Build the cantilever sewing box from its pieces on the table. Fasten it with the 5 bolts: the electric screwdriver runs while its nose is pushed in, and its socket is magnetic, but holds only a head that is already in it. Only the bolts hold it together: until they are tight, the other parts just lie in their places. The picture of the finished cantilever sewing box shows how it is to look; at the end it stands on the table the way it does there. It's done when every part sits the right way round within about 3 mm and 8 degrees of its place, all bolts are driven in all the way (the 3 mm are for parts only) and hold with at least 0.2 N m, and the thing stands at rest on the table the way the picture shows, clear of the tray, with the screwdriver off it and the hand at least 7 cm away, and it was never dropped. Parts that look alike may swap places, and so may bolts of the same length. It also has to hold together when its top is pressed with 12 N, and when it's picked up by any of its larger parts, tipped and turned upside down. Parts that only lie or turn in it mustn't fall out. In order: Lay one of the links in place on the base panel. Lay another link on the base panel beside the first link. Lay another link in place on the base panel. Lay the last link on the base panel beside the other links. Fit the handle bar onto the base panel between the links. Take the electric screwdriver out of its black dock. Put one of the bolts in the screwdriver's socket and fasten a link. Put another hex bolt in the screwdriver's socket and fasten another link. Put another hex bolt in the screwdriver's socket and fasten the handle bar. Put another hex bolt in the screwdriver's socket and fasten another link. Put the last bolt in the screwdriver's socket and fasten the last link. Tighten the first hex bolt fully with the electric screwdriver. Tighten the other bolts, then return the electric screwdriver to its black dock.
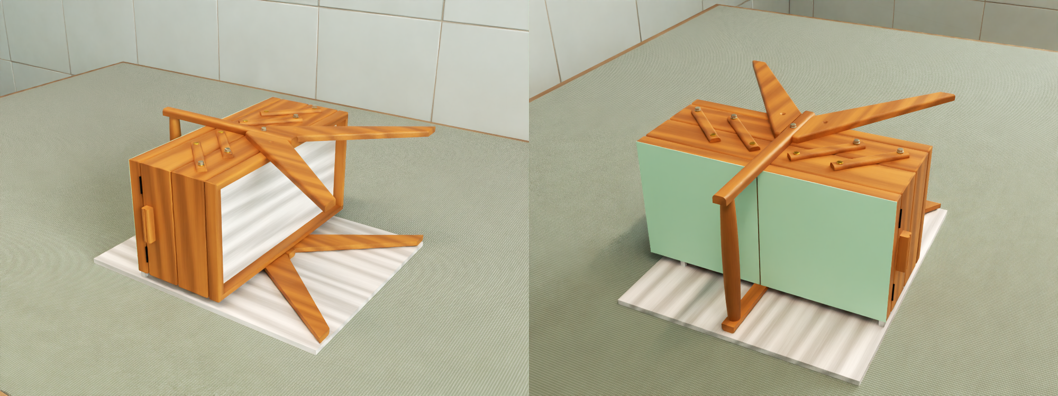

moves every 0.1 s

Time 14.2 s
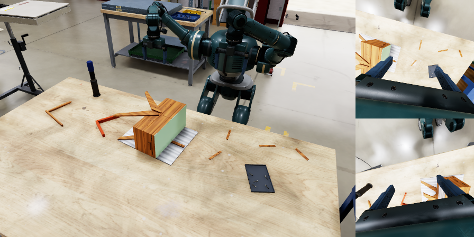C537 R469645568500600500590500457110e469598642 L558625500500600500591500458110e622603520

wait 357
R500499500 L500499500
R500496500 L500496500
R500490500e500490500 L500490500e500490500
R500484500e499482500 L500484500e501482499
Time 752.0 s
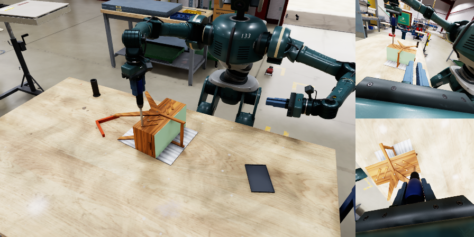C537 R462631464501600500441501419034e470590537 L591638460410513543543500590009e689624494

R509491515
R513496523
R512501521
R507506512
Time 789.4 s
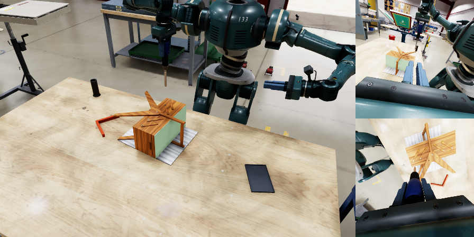C537 R485613517501600500441501419034e444570578 L584620464410513542542500591009e681606498

B500474502
B500479502
B500487502
hold
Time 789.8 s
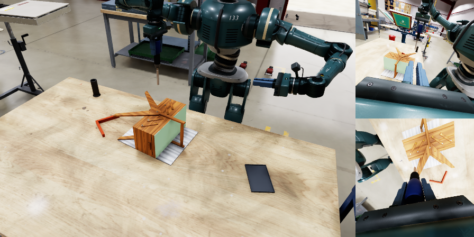C537 R476613521501600500442501419034e435570582 L576620468410513542542500591009e673606503

hold
hold
hold
hold
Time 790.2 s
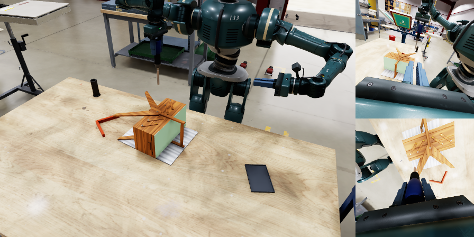C537 R477613521501600500442501419034e435570582 L576620468410513542542500591009e674606503

hold
hold
hold
hold
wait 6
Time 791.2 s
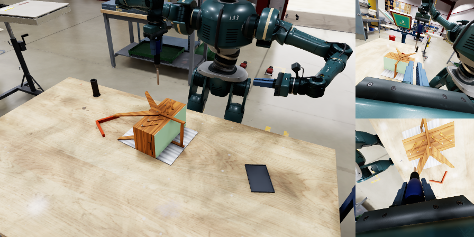C537 R477613521501600500442501419034e435570582 L576620468410513542542500591009e674606503

R499499501
R493501505500499500500
R484503511500498500500
R473506517500497500500
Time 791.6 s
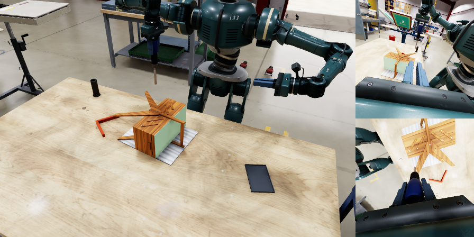C537 R472614524501600500443500418034e434571585 L576620468410513542542500591009e674606503

R465507523500496500500
R461508527500496500500
R460508528500496500500
R459508528500496500500
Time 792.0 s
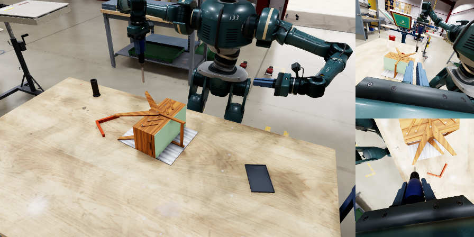C537 R454618536501600500449500414034e431580602 L576620468410513542542500591009e674606503

R458508526500496500500
R458508526500496500500
R458508527501495501500
R458510527501495501500
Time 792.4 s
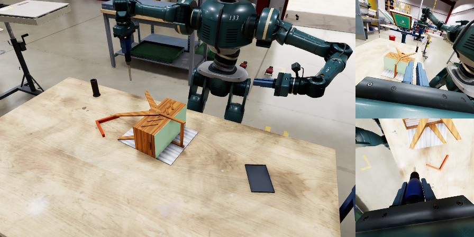C537 R435622547501600500455501411034e433588617 L576620468410513542542500591009e674606503

R459511527500496500500
R459509527500496500500
R460506526500496501500
R460505527500495501500
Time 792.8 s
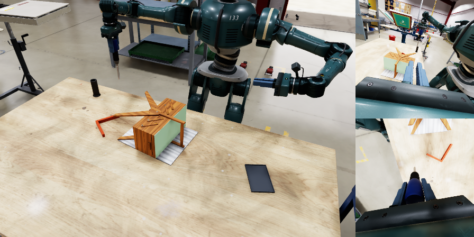C537 R417626559501600500461500408034e437593627 L576620468410513542542500591009e674606503

R460506529500495500500
R459507528500496500500e504508509
R457507526500496500500
R456507525500495500500
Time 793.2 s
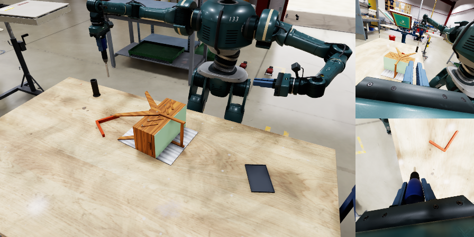C537 R399630572502600500467501406034e438596631 L576620468410513542542500591009e674607503

R456507525500495501500
R457507525500496501500
R458505524500496501500
R461507524500496501500
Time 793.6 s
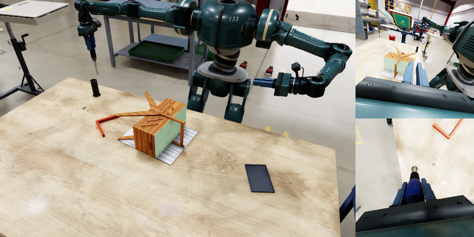C537 R380633584502600500473500404034e437595629 L576620468410513542542500591009e674606503

R466509523500496501500
R478513514
R491515504
R498510499
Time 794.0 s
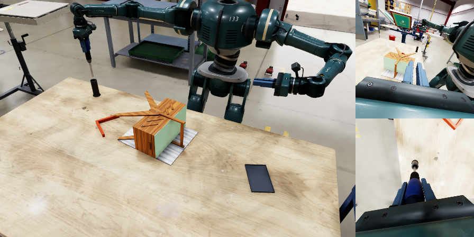C537 R372640589501600500476500403034e436594626 L576620468410513542542500591009e674607503

R500503499
R500499499500499500500
hold
R500499499500500500500
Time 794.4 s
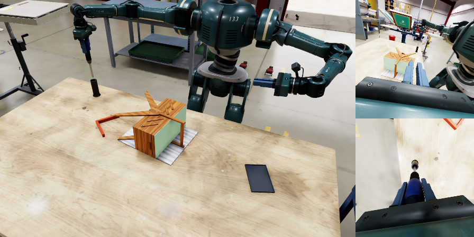C537 R372640589501600500477500403034e436594626 L576620468410513542542500591009e674607503

hold
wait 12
R501502500
R501511500
R500522500
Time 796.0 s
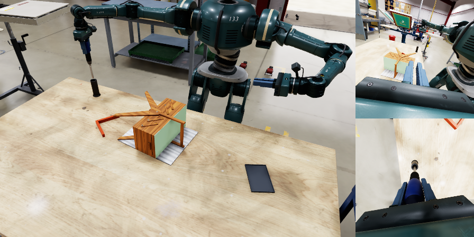C537 R372642589501600500477500403034e436594626 L576620468410513542542500591009e674607503

R499532500
R499538500
R500540499
R501535499
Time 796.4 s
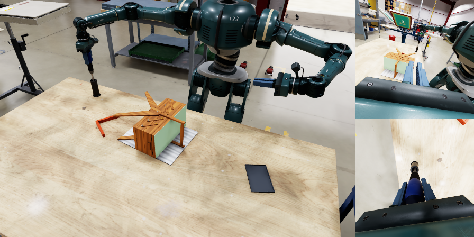C537 R371659588501600500477500403034e436595626 L576620468410513542542500591009e674607503

R502526500
R501516500
R501506500
hold
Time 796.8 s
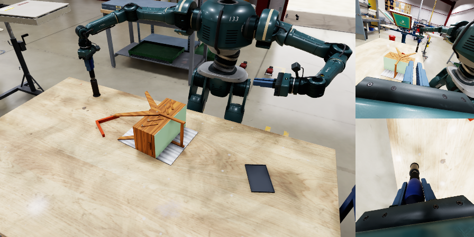C537 R372668588501600500477500403034e435596624 L576620468410513542542500591009e674607503

hold
hold
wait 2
R500500500
R500503500
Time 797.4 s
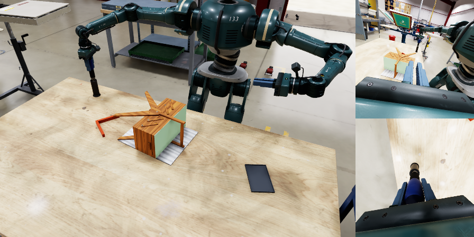C537 R372668589501600500477500403034e435596624 L576620468410513542542500591009e674607503

R500505500
R500505500
R500504500
R500504500
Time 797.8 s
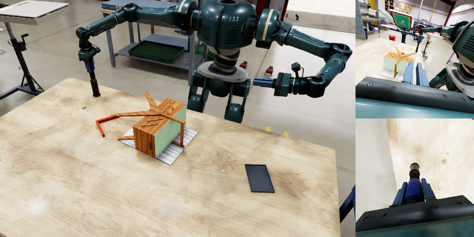C537 R372670589501600500477501403034e435596624 L576620468410513542542500591009e674607503

R500503500
R500502499
R501502499
hold
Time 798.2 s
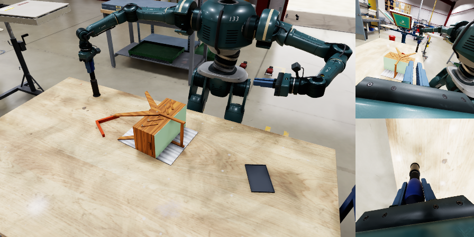C537 R372671589500600501477501403034e435596623 L576620468410513542542500591009e674606503

hold
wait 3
R500503499499500499525
hold
hold
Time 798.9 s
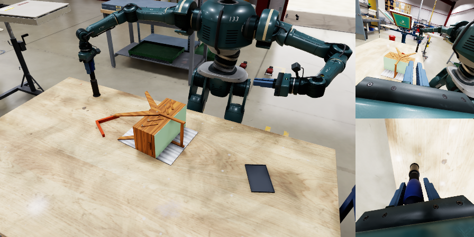C537 R372672588501600500477500403050e435596623 L576620468410513542542500591009e674607503

hold
R501499500
R501494500
R501488499
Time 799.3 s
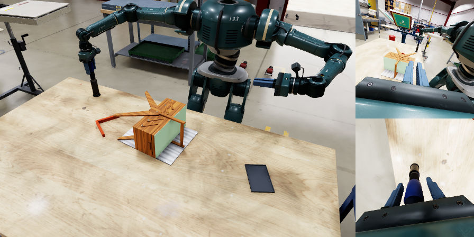C537 R372671588501600500477500403059e435596623 L576620468410513542542500591009e674607503

R500478500
R499469501
R499466501
R499468501
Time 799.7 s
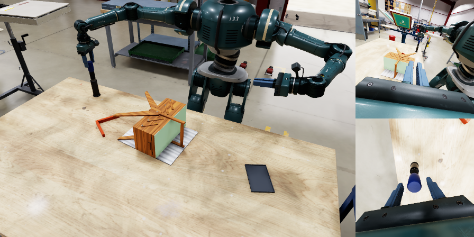C537 R372658589501600500477500403059e436595626 L576620468410513542542500591009e674607503

R500475501
R500483500
R500491499
R500497499
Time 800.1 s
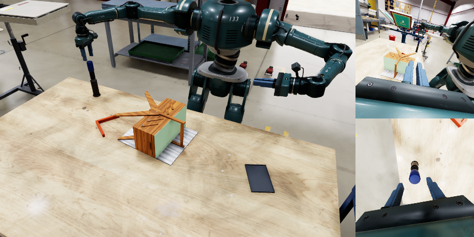C537 R372650589501600500477500403059e436595627 L576620468410513542542500591009e674607503

hold
hold
hold
hold
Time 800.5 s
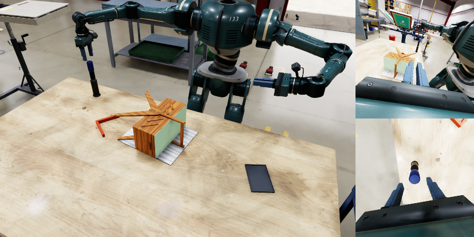C537 R372650589501600500477500403059e436595626 L576620468410513542542500591009e674607503

hold
hold
hold
hold
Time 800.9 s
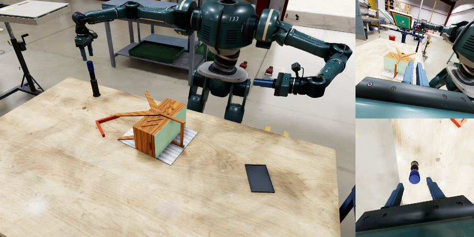C537 R372650589501600500477500403059e436595626 L576620468410513542542500591009e674607503

done
